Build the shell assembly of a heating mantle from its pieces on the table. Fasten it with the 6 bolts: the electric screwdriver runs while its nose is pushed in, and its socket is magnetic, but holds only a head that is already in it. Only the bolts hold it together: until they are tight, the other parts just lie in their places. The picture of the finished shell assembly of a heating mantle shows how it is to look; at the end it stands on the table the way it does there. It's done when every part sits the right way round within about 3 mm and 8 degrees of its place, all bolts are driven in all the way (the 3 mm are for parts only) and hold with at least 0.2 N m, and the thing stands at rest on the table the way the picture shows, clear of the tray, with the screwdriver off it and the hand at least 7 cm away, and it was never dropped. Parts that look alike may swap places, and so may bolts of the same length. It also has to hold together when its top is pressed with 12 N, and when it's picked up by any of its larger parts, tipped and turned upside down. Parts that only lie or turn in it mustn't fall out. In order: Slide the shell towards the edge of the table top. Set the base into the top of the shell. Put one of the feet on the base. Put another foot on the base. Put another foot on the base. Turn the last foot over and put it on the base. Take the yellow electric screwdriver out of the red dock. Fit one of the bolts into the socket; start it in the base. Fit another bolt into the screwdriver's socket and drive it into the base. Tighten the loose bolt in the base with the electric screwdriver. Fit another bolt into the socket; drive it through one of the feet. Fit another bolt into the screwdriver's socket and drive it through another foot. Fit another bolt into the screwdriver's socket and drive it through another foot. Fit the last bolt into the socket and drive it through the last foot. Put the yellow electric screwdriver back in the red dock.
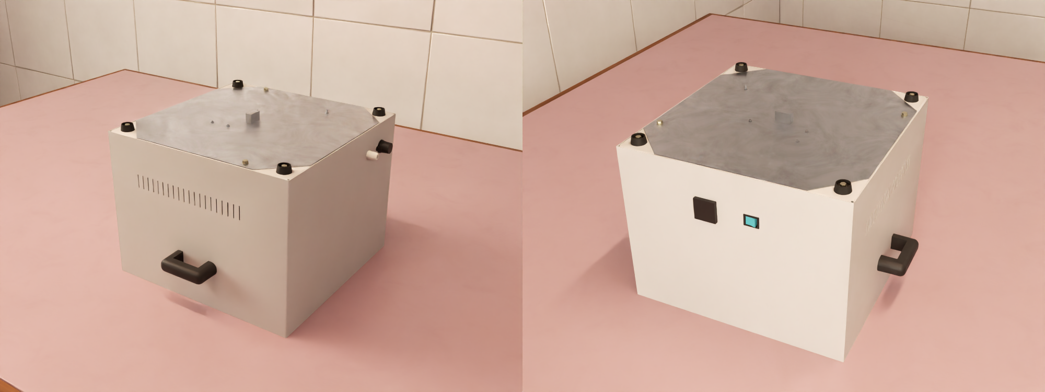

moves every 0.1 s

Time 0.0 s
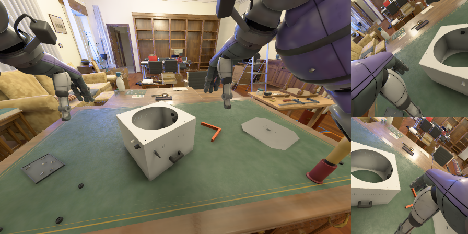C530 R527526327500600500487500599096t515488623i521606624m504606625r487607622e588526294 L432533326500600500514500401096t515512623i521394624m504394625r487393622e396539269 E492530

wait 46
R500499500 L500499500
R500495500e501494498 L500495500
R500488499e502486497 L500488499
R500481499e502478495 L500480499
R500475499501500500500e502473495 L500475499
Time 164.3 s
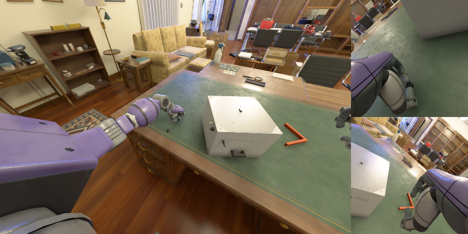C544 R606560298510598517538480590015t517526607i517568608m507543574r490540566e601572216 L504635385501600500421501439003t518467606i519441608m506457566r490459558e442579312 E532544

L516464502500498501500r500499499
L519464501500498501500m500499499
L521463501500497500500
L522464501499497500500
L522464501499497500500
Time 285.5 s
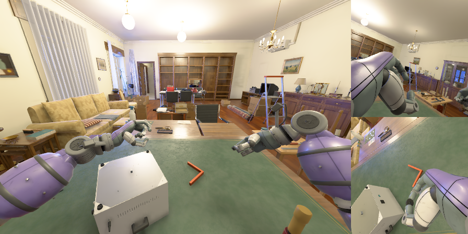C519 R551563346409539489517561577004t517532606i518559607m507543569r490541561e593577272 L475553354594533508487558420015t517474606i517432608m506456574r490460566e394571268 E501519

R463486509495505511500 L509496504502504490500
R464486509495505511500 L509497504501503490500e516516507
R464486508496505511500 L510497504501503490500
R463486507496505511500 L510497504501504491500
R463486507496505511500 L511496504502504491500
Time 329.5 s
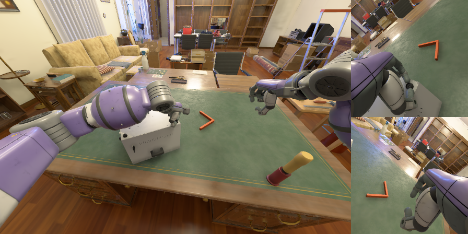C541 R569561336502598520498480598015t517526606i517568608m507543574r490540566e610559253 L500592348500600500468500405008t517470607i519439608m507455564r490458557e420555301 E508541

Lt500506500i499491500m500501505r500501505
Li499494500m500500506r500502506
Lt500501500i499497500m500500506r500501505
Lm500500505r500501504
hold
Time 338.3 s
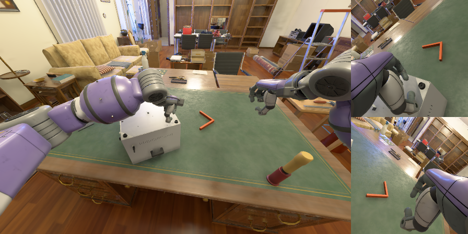C541 R569561336502598520498480598015t517526606i517568608m507543574r490540566e610559253 L495585348500600500468500405016t517475607i517432608m507456574r490460566e417552301 E508541

L498489500501500500500
L493477501502500500500
L481470502504500500500
L469470503505500499500
L460471503507500499500
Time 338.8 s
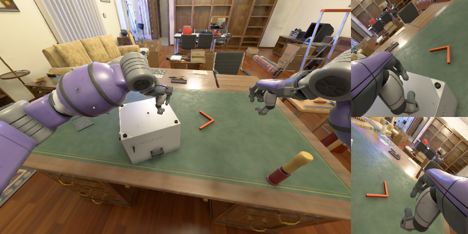C541 R569561336502598521498480598015t517526606i517568608m507543574r490540566e610559253 L486572349502600507468507405016t517475607i517432608m507456574r490460566e411547299 E508541

L457475502507500499500e464486478
L456478503507500499500
L455482504507500499500
L459487503506500499500
L467491502505500500500
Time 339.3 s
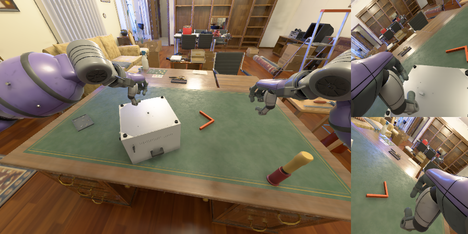C541 R569561336502598521498480598015t517526606i517568608m507543574r490540566e610559253 L464563351503598519468519407016t517475607i517432608m507456574r490460566e393542285 E508541

L481494501503500500500
hold
hold
hold
hold
hold
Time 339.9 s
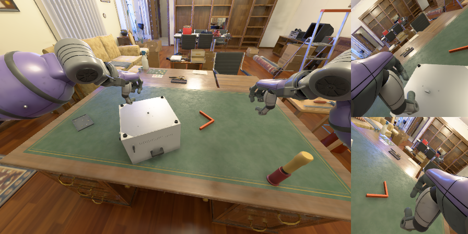C541 R569561336502598520498480598015t517526606i517568608m507543574r490540566e610559253 L461562352503598521469521407016t517475607i517432608m507456574r490460566e390541282 E508541

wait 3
B500499500
B499496500
L500500500 B498493500
B497490500
B496487500
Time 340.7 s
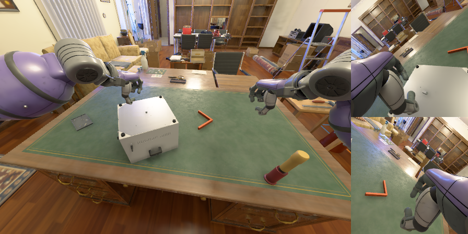C541 R569561336503598520498480598015t517526606i517568608m507543574r490540566e609559253 L461562352503598521468521407016t517475607i517432608m507456574r490460566e389541282 E508541

B495483500
B494481500
B493478500
B493476500
B492473500
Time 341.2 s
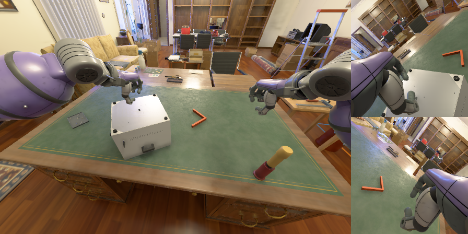C541 R569561336503598520498480598015t517526606i517568608m507543574r490540566e608559254 L461562352503598521468521407016t517475607i517432608m507456574r490460566e389541282 E508541

B492471500
B491469500
B490466500
B489465500
B489464500
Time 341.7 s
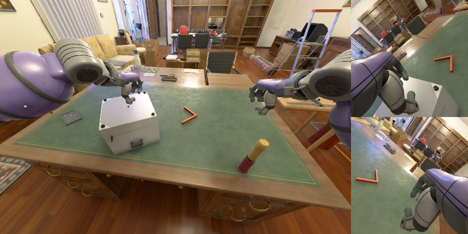C541 R569561336502598520498480598015t517526606i517568608m507543574r490540566e608559254 L461562352503598521468520407016t517475607i517432608m507456574r490460566e388541282 E508541

B489463499
B489461499
B488460500
B488460500
B488459500
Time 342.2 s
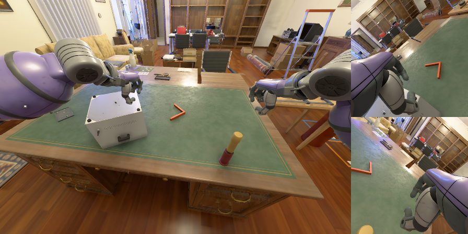C541 R569561336502598520498480598015t517526606i517568608m507543574r490540566e608559254 L461562352503598521469521407016t517475607i517432608m507456574r490460566e388541283 E508541

B488459500
B488460500
B488460500
B488460500
B489461500
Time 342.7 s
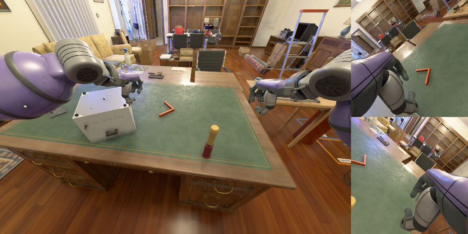C541 R569561336502598521498480598015t517526606i517568608m507543574r490540566e608559254 L461562352503598521468521407016t517475607i517432608m507456574r490460566e388541283 E508541

B489463500
B489463500
B489464500
B490466500
B490468500
